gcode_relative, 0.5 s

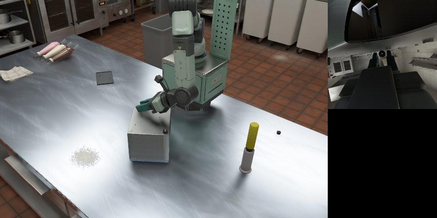R 389 19 171, 24 -84 -49, 96 27 0, 26. Camera 1136 790 892, -62 -54 -57, -66 75 0

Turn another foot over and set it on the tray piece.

G91 G1 X1.1 Y-4.2 Z4.4 A24.0 B6.6 C1.4 S25.8
